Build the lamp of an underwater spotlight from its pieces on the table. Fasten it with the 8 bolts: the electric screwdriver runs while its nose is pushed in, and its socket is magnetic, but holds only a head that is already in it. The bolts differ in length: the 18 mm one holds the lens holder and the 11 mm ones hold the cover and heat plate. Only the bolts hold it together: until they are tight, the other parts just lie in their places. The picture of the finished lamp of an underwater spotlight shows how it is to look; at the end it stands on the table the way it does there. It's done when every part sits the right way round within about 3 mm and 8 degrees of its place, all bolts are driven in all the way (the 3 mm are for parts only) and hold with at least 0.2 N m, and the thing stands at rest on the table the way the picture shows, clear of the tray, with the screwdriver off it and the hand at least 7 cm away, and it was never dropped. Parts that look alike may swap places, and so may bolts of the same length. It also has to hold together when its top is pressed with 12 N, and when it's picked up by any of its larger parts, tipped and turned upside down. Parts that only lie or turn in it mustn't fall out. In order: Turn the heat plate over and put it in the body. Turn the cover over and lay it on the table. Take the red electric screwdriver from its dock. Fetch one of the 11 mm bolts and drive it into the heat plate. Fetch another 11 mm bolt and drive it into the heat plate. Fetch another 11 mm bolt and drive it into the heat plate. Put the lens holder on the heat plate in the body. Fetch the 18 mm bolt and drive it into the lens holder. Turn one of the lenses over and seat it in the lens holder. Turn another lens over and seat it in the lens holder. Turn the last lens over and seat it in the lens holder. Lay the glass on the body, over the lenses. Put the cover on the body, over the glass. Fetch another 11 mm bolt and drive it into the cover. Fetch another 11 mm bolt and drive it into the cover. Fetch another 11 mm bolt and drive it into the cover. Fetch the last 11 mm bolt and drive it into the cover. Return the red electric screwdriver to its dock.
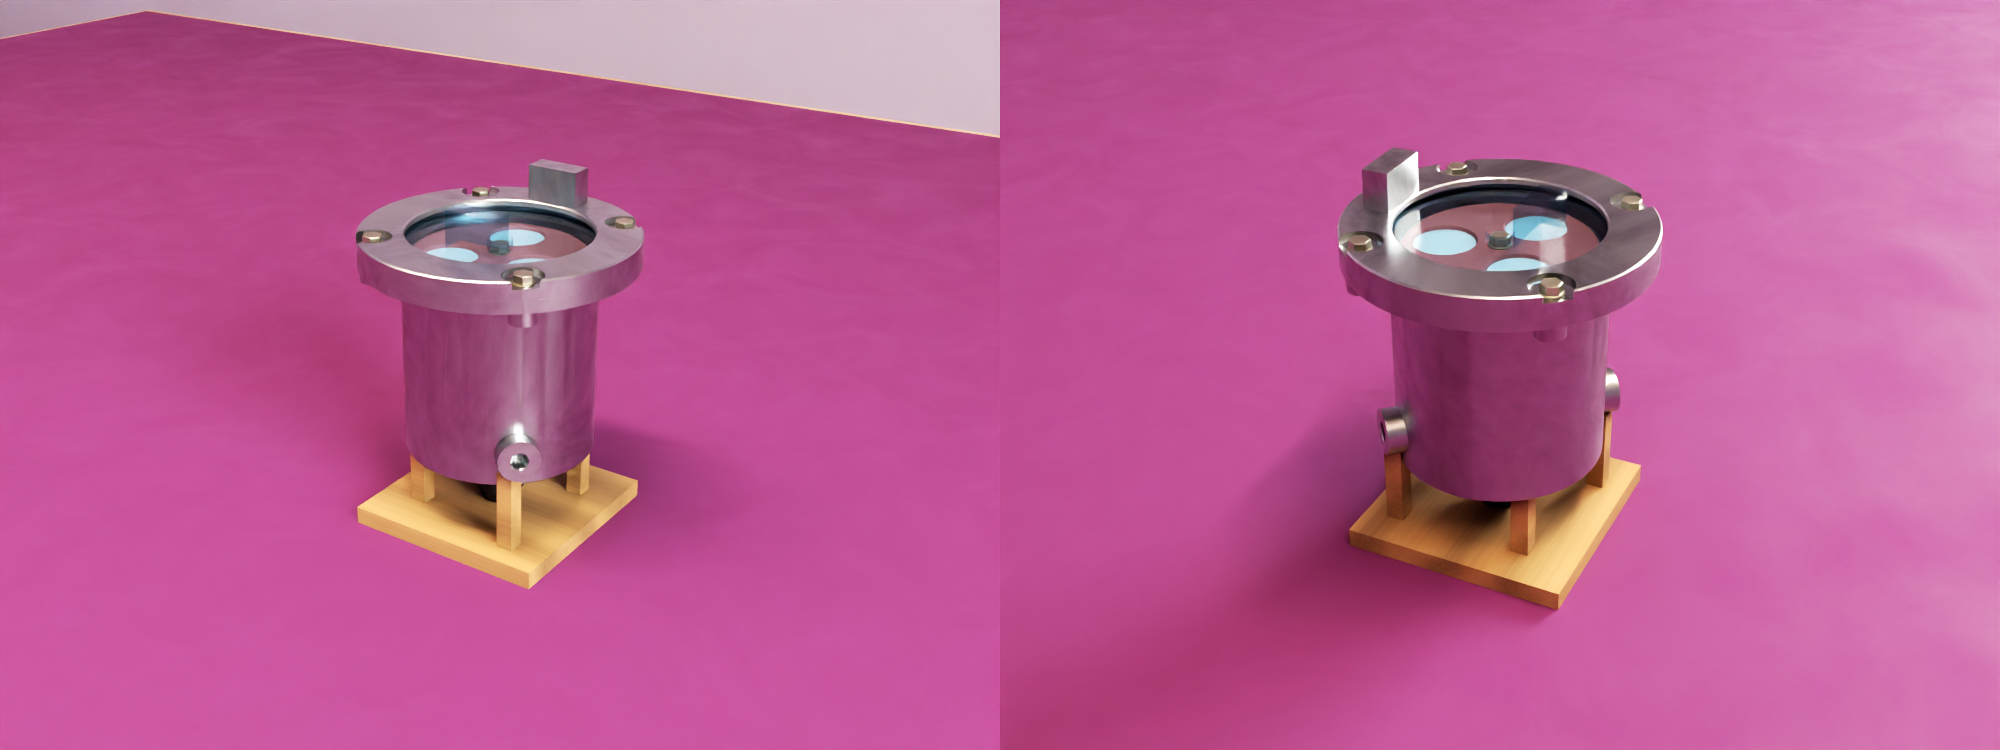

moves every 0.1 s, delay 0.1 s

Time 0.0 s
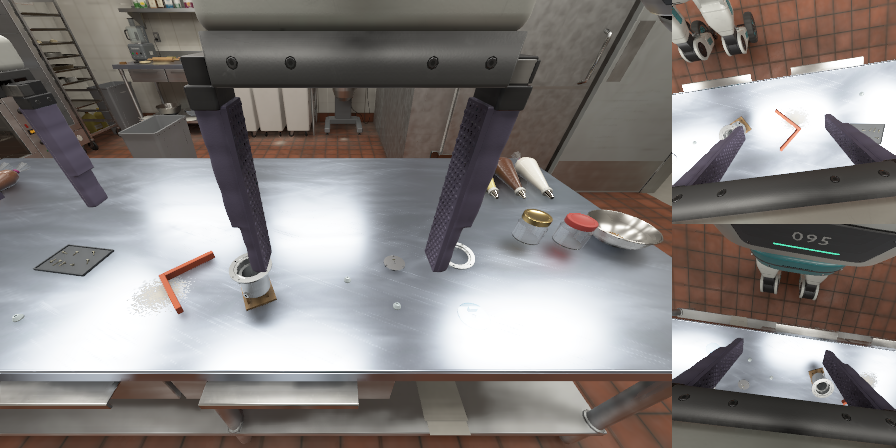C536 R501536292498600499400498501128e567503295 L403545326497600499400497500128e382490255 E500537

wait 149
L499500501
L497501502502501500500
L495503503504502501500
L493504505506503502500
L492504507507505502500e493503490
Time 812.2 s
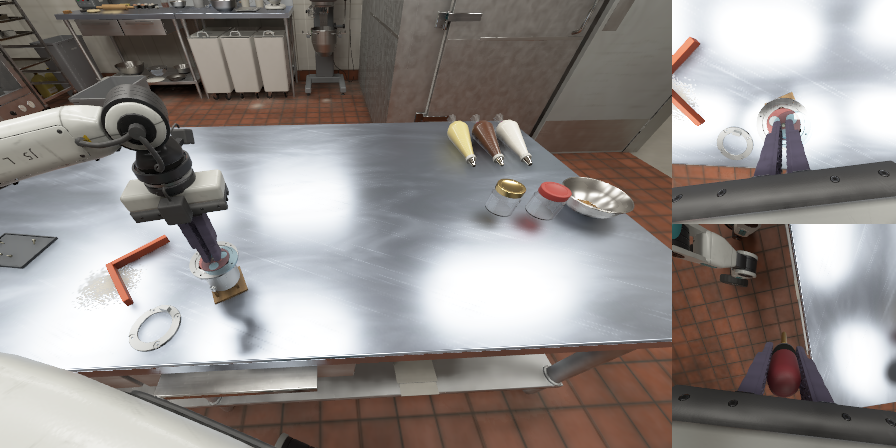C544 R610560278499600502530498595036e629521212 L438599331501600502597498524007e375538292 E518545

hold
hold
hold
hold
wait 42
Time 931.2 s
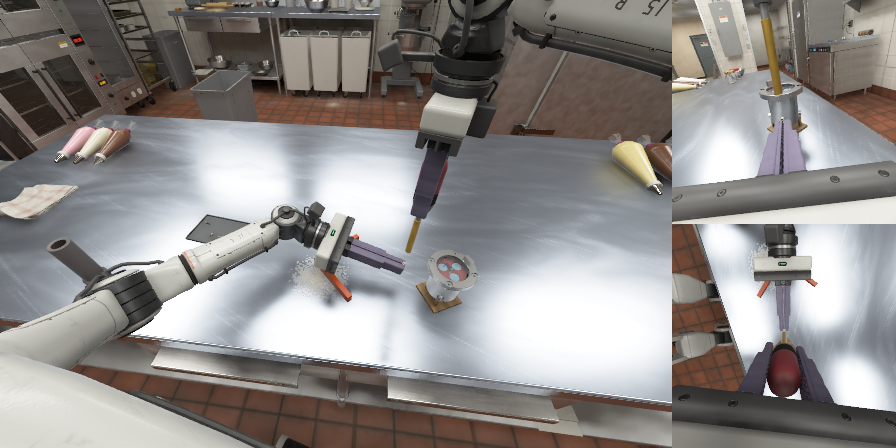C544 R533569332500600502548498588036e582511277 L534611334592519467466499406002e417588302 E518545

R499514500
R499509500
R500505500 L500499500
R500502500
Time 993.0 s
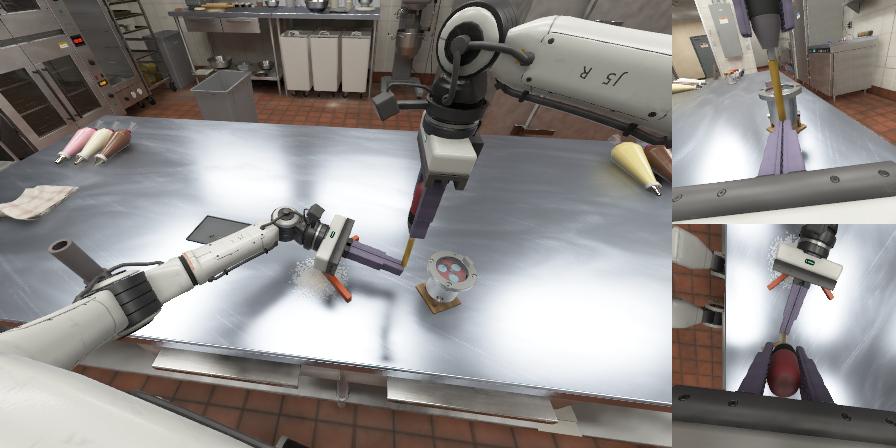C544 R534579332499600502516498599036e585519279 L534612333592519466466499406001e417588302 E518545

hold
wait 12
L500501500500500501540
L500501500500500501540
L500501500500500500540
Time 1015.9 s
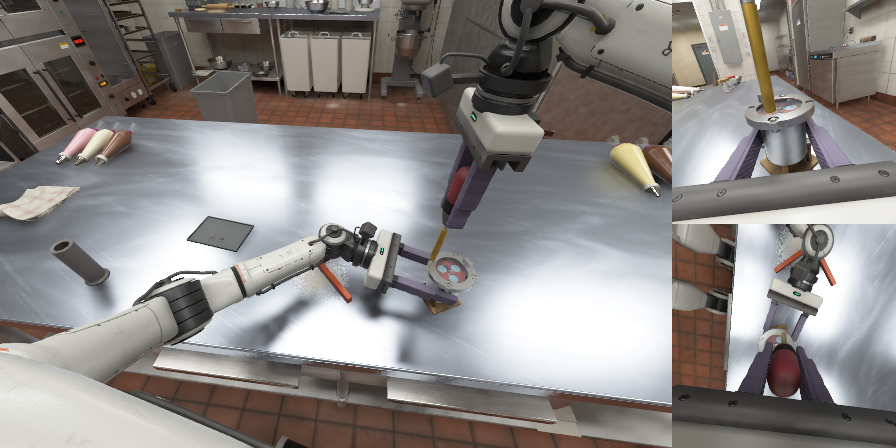C544 R546571330499600502510498599036e593521275 L559614325593514466466499406066e436593301 E518545

hold
hold
hold
hold
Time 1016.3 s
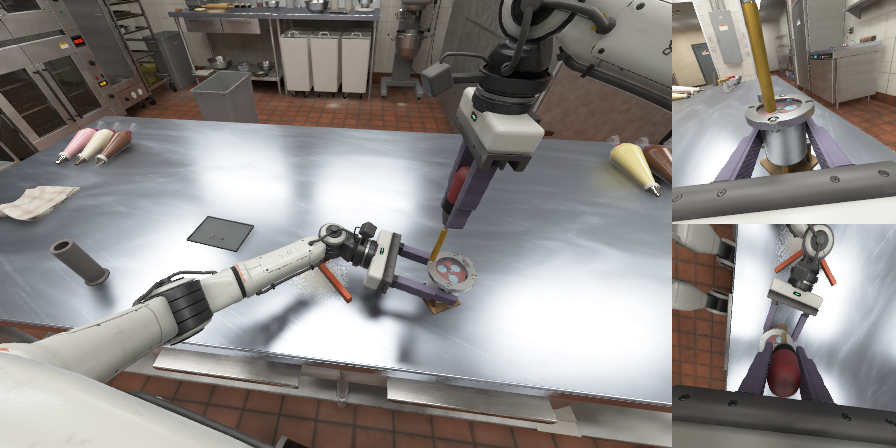C544 R546571330499600502510498599036e593521275 L559614325593514466466499406066e436593301 E518545

hold
hold
hold
hold
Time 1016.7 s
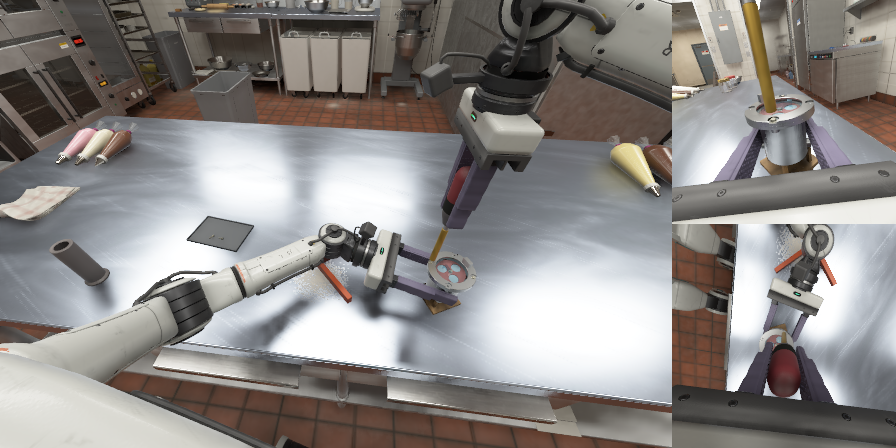C544 R546571330499600502510498599036e593521275 L559614325593514466466499406066e436593301 E518545

hold
hold
hold
hold
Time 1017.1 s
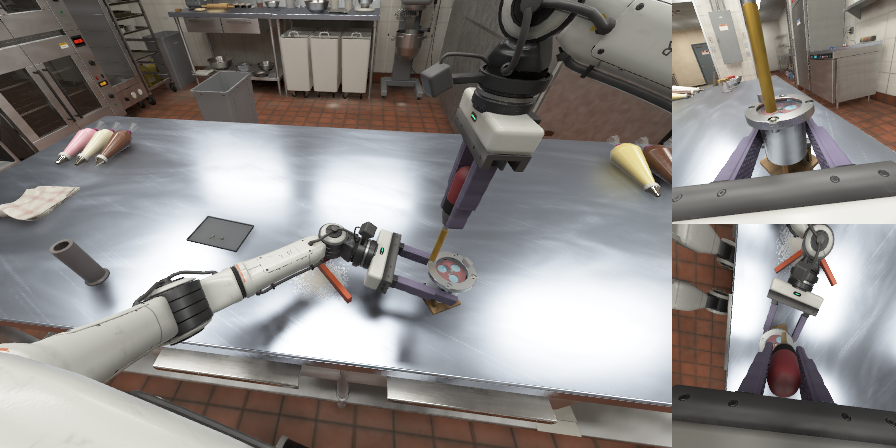C544 R546571330499600502510498599036e593521275 L559614325593514466466499406066e436593301 E518545

hold
hold
hold
hold
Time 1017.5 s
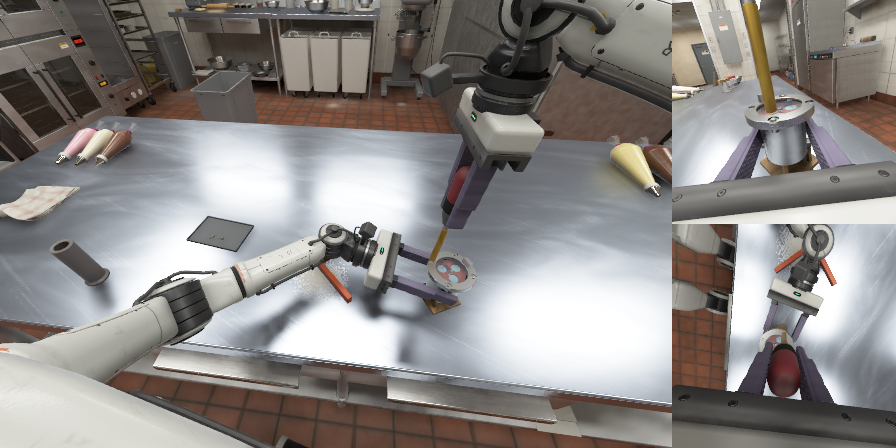C544 R546571330499600502510498599036e593521275 L559614325593514466466499406066e436593301 E518545

hold
hold
hold
hold
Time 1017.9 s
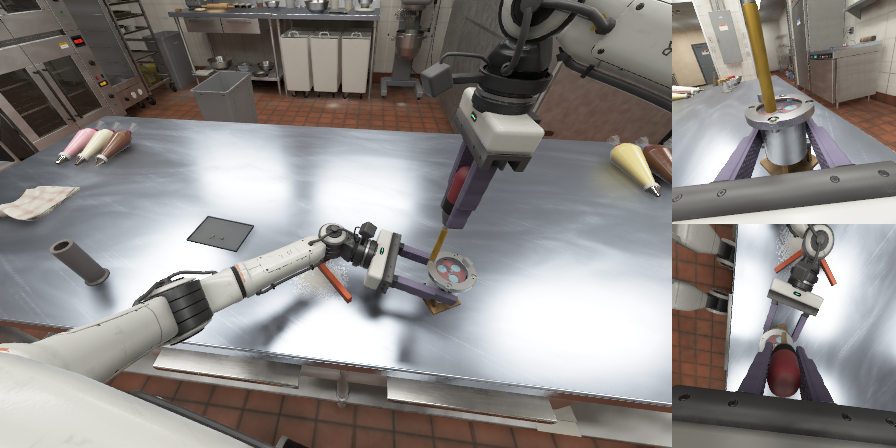C544 R546571330499600502510498599036e593521275 L559614325593514466466499406066e436593301 E518545

hold
hold
hold
hold
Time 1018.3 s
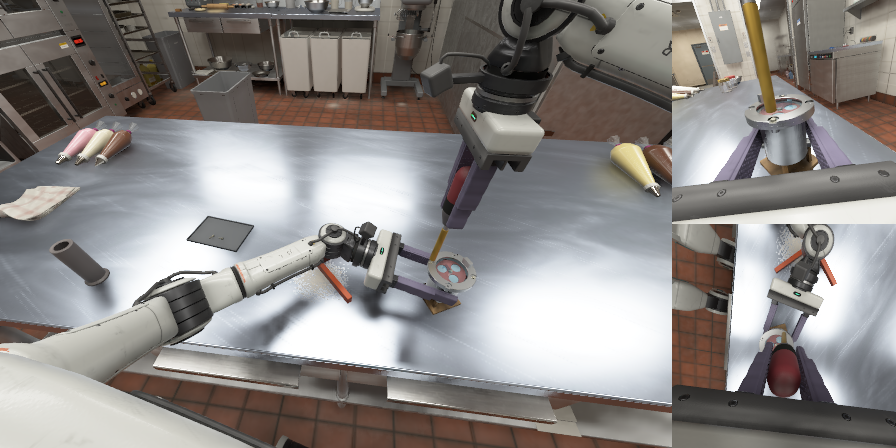C544 R546571330499600502510498599036e593521275 L559614325593514466466499406066e436593301 E518545

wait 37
L500511500500499502520
R500495501 L500507500
R500488500500501500500e497490499 L500502500
R495486501500506500500e494483499 L500500500
R487489502500512500500
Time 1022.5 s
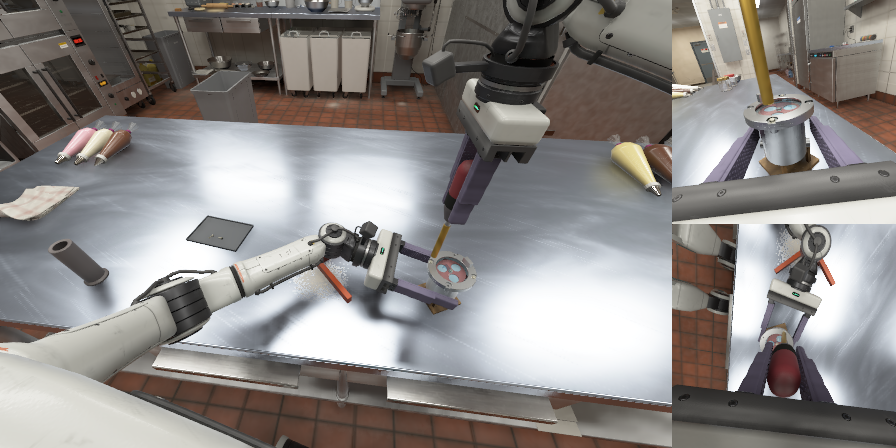C544 R546567330499600502512498599036e592519275 L559614325593516466466499406086e435592301 E518545

R480493504500518500500 L496499502
R476498505500522500500 L490499504
R479500504500519500500 L482496506
R486499503501513500500 L475494508
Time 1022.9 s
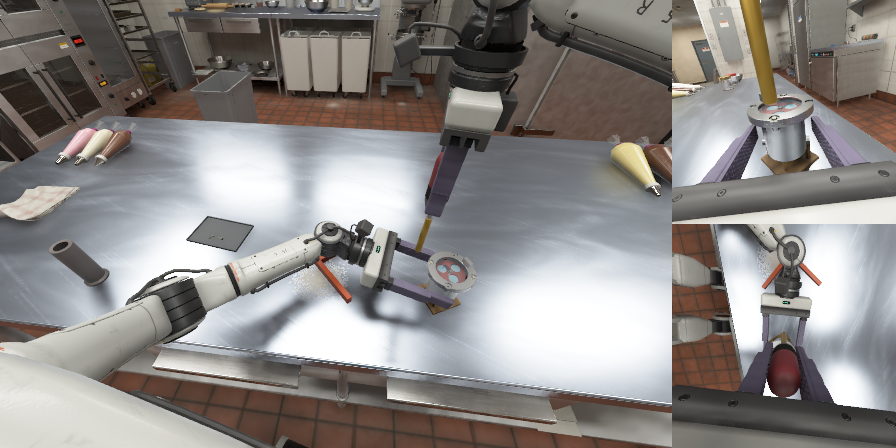C544 R536566331500600501539499592036e586515277 L556613326593516467466499406086e434592301 E518545

R493499502501508500500 L472494509
L471495509500501500460
R499499500 L474497508499501502460
L479499506499500503460
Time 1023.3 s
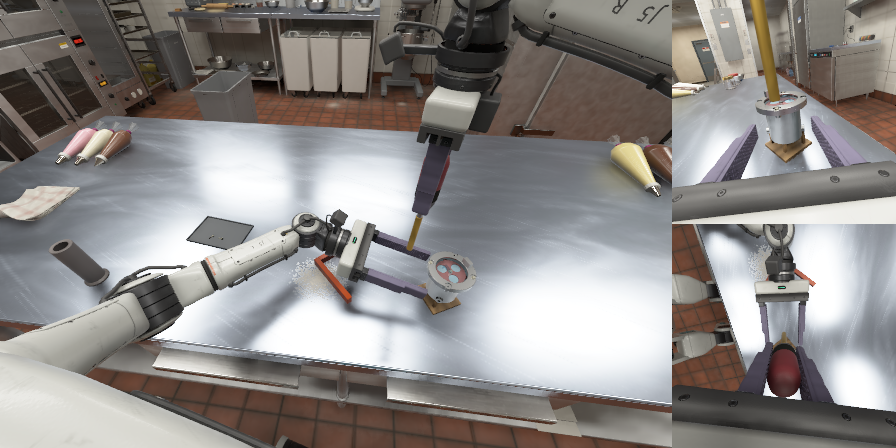C544 R534566332500600502548498588036e582515278 L544611330593517466466499406086e425591302 E518545

L475500507498500506500
L465500510496500509460
L457500513496500512460
L453500515495499514463
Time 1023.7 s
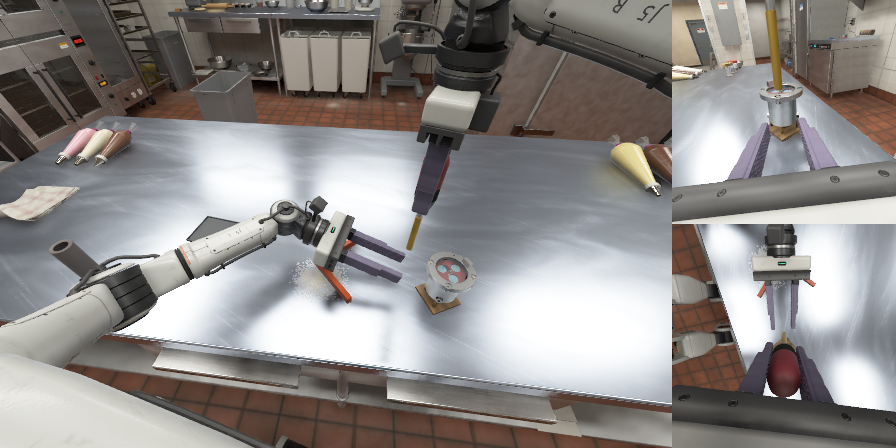C544 R533566332500600502548498588036e582514278 L530611334590526466467491406046e416586303 E518545

L451501516495499515500
L451502515495499515500
L451502514495498517500e479473505
L451502513495498518500
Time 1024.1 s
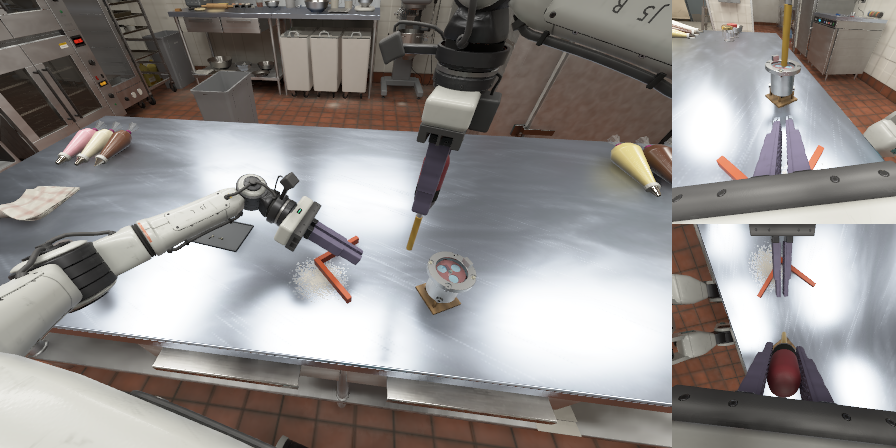C544 R533566332500600502548498588036e582515278 L509612341583543465473477406008e404576305 E518545

L450503513495497519500
L450504514495496520500
L450504515495496521500
L449505515495496522500
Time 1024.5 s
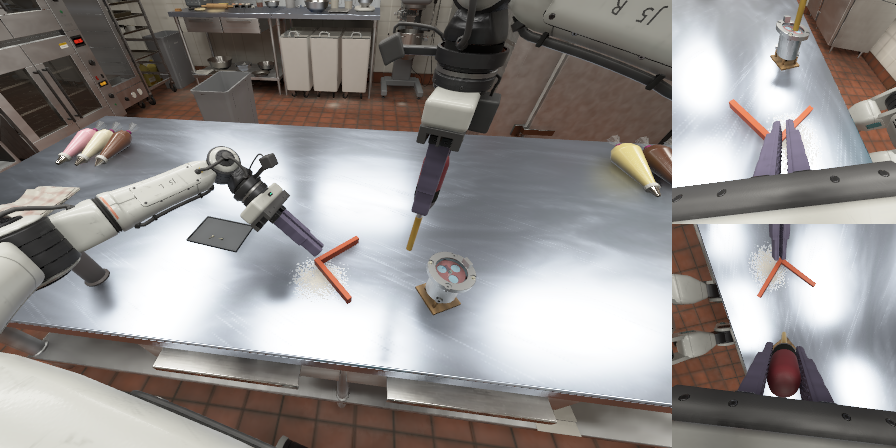C544 R533566332500600502548498588036e583515278 L486613347569564466488464408008e396565307 E518545

L449505515496495523500
L449505515497494524500
L449505515498493525500
L448504515499493526500
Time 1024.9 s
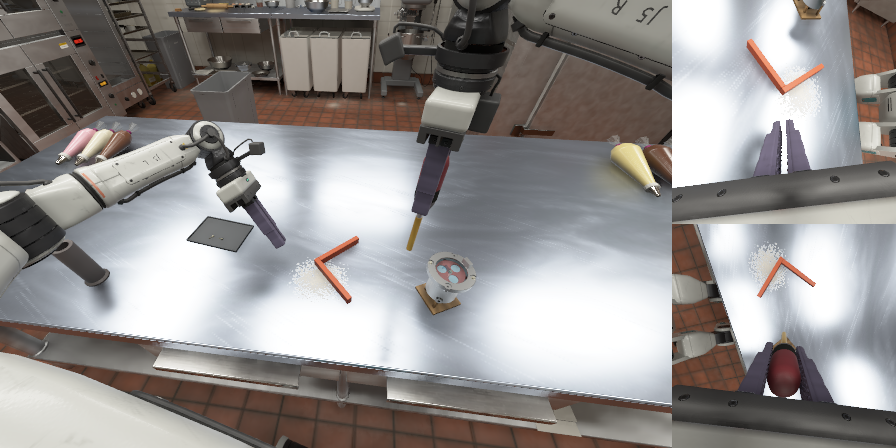C544 R533566332500600502548498588036e582515278 L463615354546582467510458410008e395557309 E518545

L448505516499492527500
L447506516500491527500
L448506516502492527500
L450505515503492527500
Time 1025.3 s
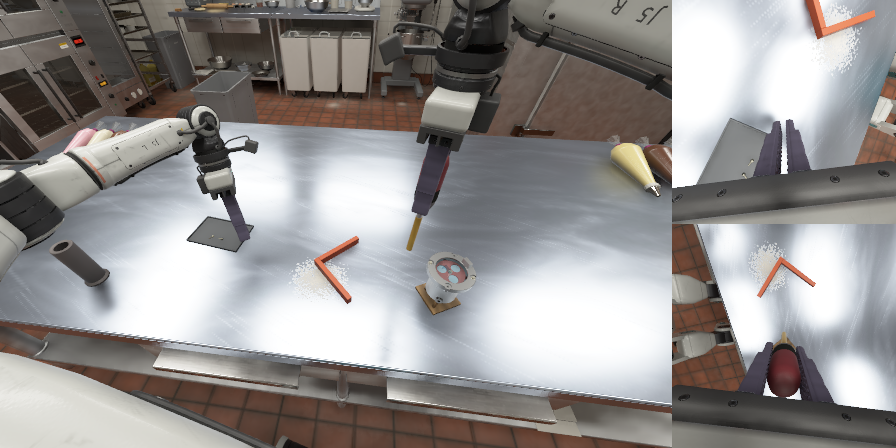C544 R533566332500600502548498588036e582515278 L439618361515594470538467414008e397551312 E518545

L454505514503492526500
L458506514504492524500
L464507511504494520500
L471508508503496515500
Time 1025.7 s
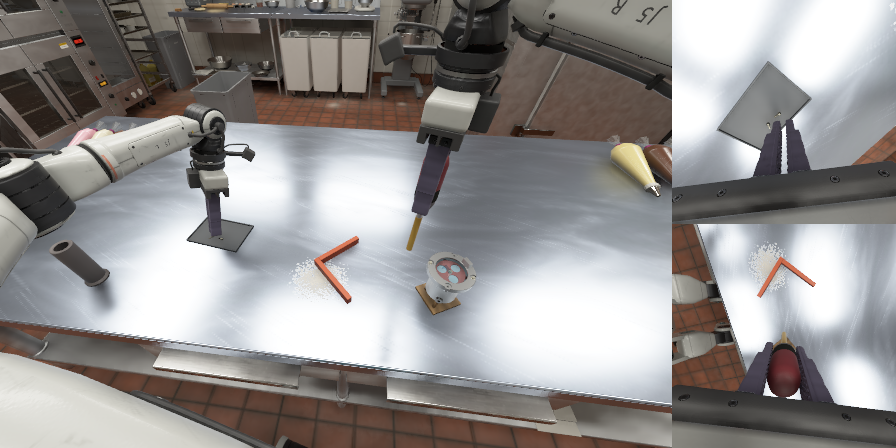C544 R533566332500600502548498588036e582515278 L419620367482595475558489419008e400549315 E518545

L483509506502497509500
L494511503502499504500
L499508501
L500503500
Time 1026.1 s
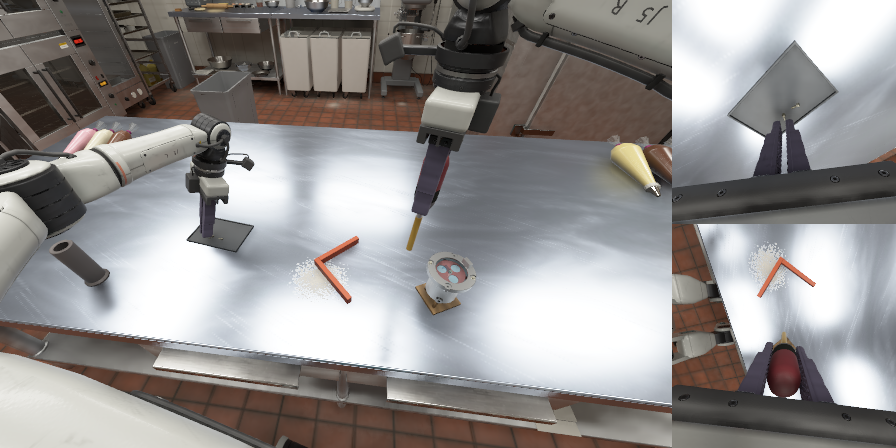C544 R533566332500600502548498588036e582515278 L412624369472593477561498421008e403550316 E518545

hold
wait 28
L500501499
L499503499499500500500
L499505498499501500500
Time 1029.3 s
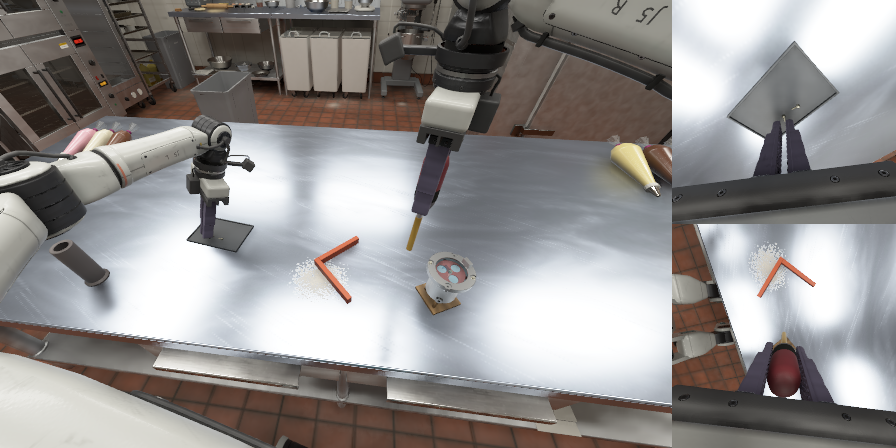C544 R533566332500600502548498588036e582515278 L412624369472593477561498421008e403550315 E518545

L500505498
L499504499
L499504499
L499503499
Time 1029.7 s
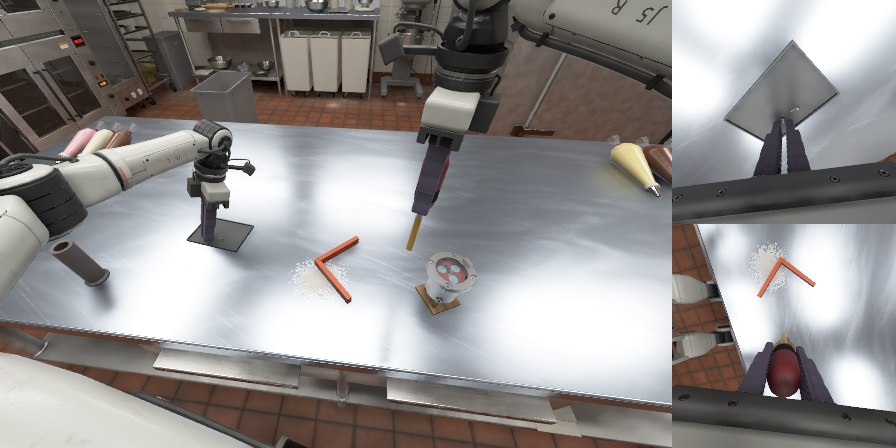C544 R533566332500600502548498588036e582515278 L412626369472593476560498420008e403551315 E518545

hold
L500502499500500500492
hold
hold
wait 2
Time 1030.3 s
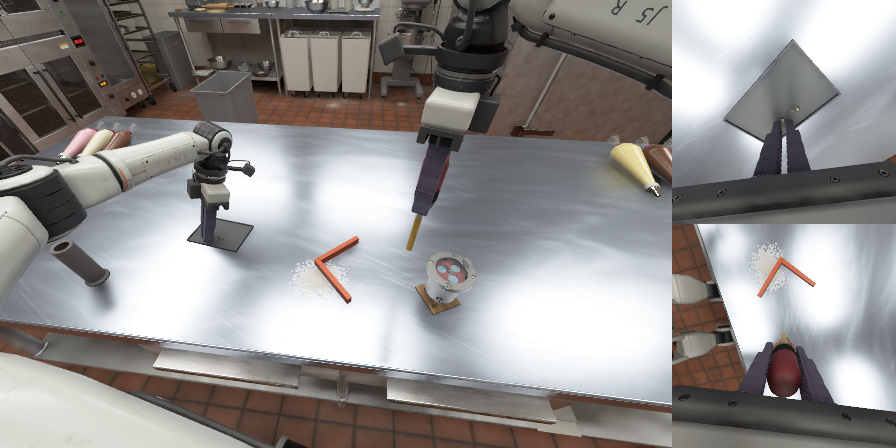C544 R533566332500600502548498588036e582515279 L412627369472593477560498420008e402551315 E518545

hold
hold
hold
hold
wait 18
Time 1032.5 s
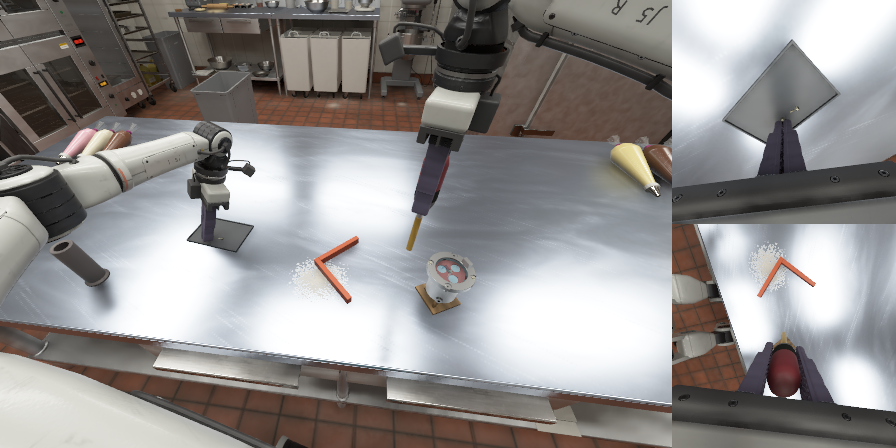C544 R533566332500600502548498588036e582515279 L412627369472593477560498420002e402551315 E518545

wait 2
L499497500
L500491500
L509486497499502496500
L521485494498504491500
L532487491497506486500
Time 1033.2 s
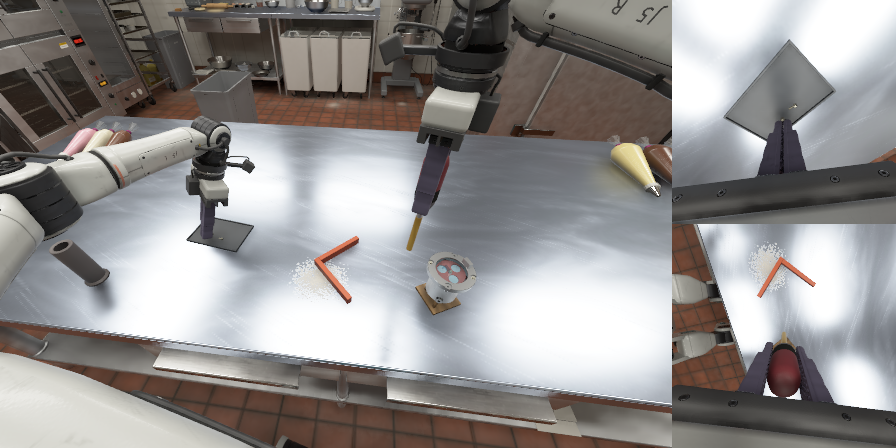C544 R533566332500600502548498588036e582515278 L414623368474594477559496419002e401550315 E518545

L540490488496509481500
L546492486497510478500
L550493484498510477500
L552493484499511476500e492502495
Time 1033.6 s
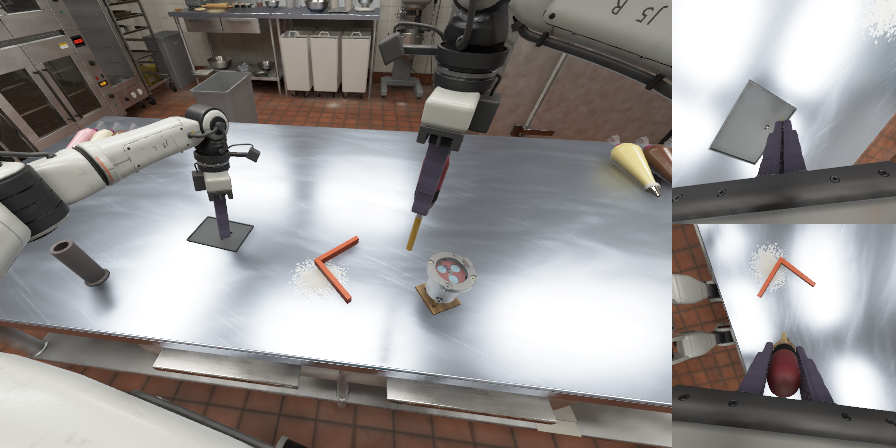C544 R533566332500600502548498588036e582515278 L431619363496597474545479413002e398550313 E518545

L551494486499511476500
L551494487501511477500
L552494487502510478500
L551493486502509478500
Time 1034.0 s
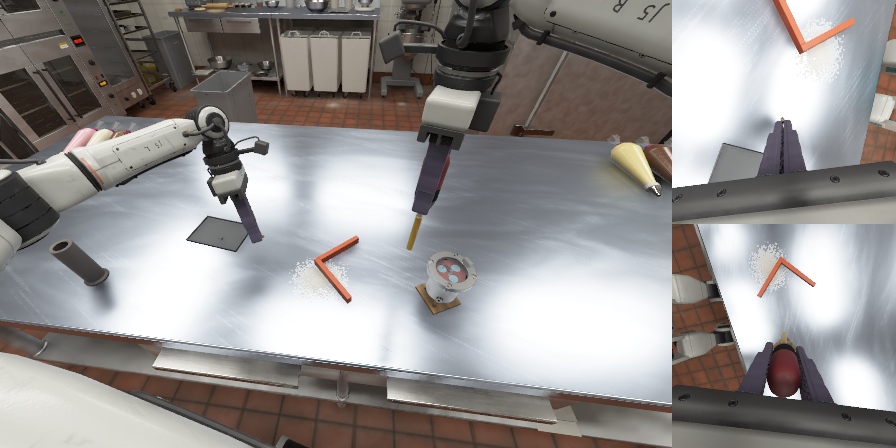C544 R533566332500600502548498588036e582514278 L454616357525593472519467408002e396551311 E518545

L551492486503509478500
L552492486504509480500
L552493486504508481500
L551495485505507481500
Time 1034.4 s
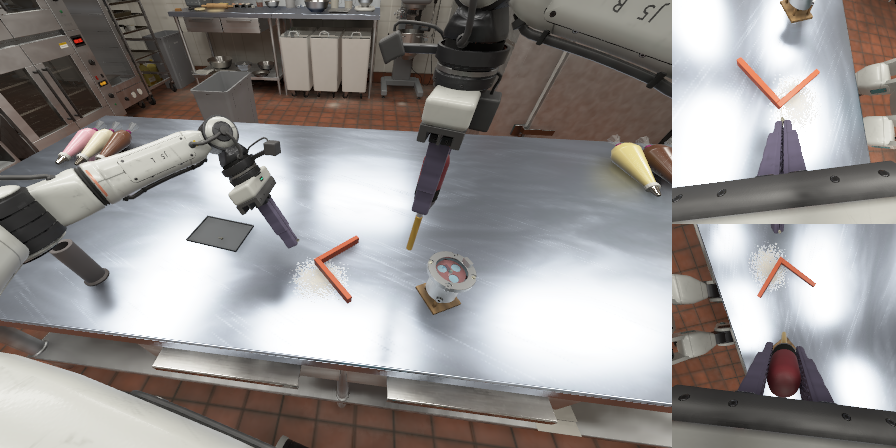C544 R533566332500600502548498588036e582514278 L477612350548582471495469405002e396556310 E518545

L549496486505506482500
L549496486505506483500
L549496486506506484500
L547497486506505486500
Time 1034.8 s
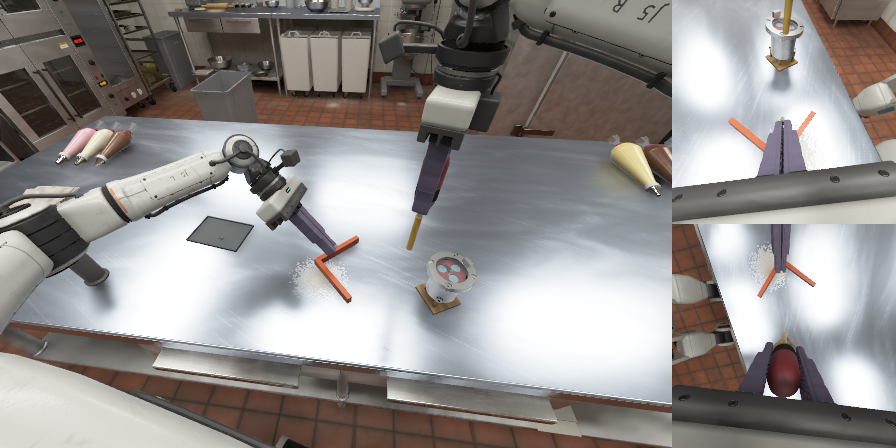C544 R533566332500600502548498588036e582514278 L499610344566569470478480405002e400563310 E518545

L546498486506504487500
L542500487505503489500e515513502
Re500497499 L537502487504502492500
L530504490503501494500
